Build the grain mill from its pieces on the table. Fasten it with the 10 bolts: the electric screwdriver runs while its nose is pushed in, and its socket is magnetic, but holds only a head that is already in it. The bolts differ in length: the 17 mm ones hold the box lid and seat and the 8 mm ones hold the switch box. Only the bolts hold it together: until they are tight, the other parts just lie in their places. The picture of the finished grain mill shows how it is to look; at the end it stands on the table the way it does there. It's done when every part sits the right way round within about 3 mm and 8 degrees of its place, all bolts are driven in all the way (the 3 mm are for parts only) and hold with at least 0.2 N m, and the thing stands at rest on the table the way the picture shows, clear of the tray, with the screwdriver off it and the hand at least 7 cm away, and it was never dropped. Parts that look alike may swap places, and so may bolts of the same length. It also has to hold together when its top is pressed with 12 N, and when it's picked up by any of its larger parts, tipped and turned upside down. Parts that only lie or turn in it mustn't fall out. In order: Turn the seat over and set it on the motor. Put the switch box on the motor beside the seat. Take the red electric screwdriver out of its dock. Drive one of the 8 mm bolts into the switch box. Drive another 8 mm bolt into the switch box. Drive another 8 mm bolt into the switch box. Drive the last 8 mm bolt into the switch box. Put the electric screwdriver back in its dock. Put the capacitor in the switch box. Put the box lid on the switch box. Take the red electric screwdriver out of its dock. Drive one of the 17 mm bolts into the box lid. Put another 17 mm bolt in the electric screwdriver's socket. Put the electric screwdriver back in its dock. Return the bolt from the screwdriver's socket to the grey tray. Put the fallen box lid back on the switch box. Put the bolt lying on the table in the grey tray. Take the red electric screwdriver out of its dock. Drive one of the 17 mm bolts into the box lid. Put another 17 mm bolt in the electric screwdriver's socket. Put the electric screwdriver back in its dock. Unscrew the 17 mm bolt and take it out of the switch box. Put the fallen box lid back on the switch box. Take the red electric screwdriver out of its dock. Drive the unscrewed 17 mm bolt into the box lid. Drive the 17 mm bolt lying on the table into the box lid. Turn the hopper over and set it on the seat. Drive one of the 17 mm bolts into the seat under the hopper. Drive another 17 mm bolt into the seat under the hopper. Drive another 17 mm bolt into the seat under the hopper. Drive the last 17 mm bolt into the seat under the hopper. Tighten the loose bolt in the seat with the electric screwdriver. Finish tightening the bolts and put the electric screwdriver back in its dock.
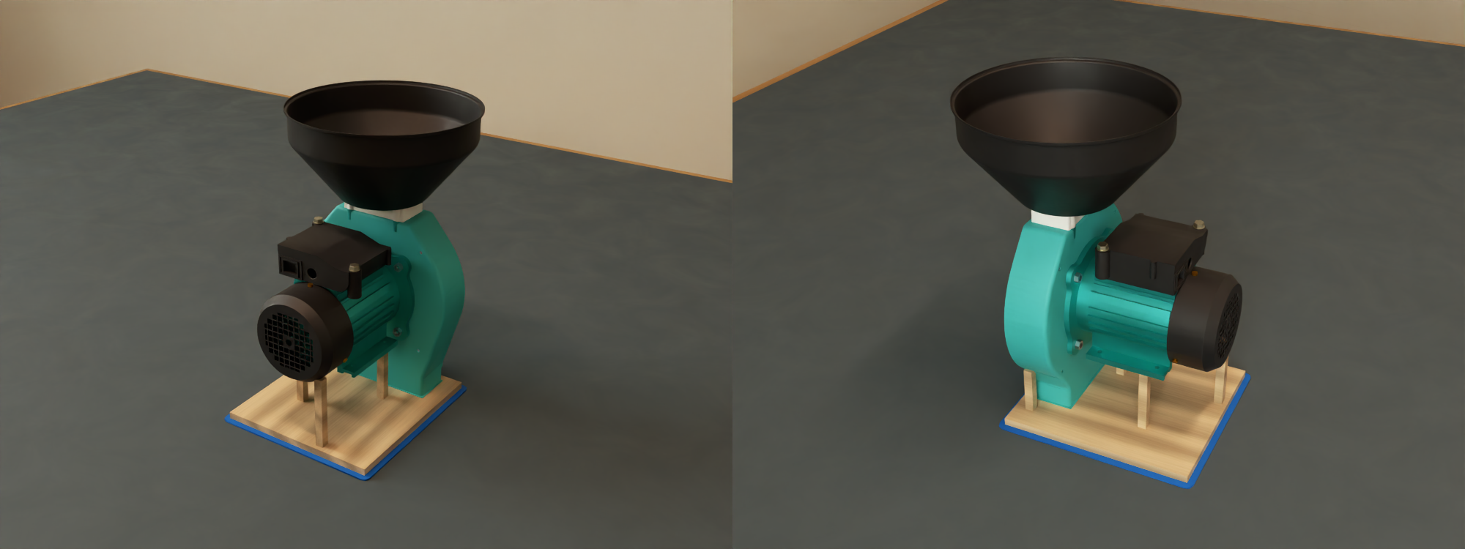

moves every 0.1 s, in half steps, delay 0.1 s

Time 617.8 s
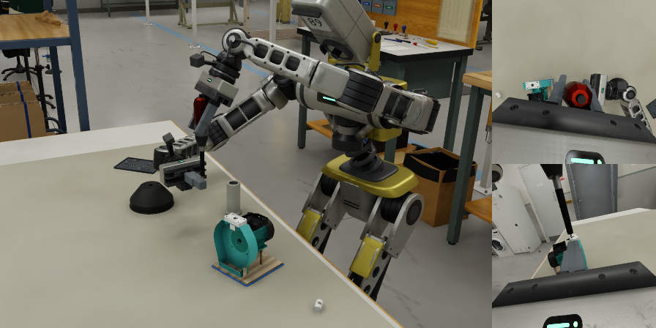C522 R476637550554497416416500446000e474646663 L472603549455586476454501589030e561575536

hold
hold
hold
hold
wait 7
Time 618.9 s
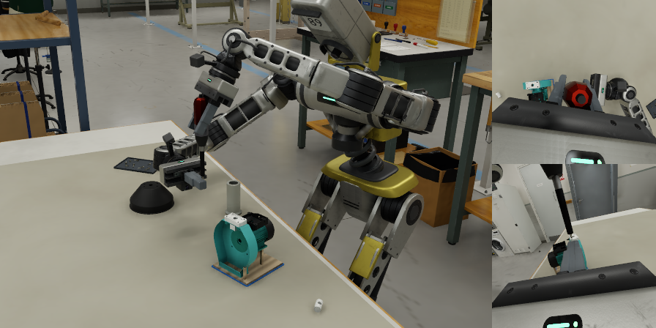C522 R476637550554497416416500446000e474646663 L472603549455586476454501589030e561575536

hold
hold
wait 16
R498500504 L502496500
R495500509 L502492500
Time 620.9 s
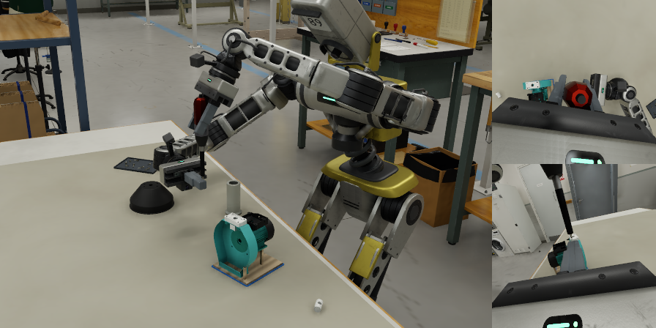C522 R476637550554497416416500446000e474646663 L472603549455586476454501589030e561575536

R488502522502500504500 L508492497
R480506539503500510500 L519496490
R474512555504500518500 L534504480
R468520568505498528500 L547514472
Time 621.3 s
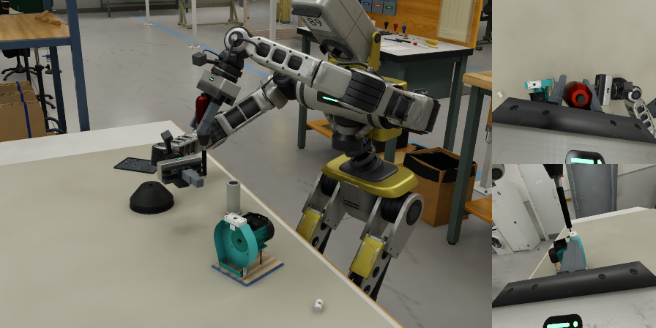C522 R472638557553501415416496447000e473644670 L475602547455586476454501589030e564575533

R463522581508496537500 L554522465
R462524587511494543500 L560528461
R460528591511492545500 L562528458e565518456
R461528593511490545500 L564528458
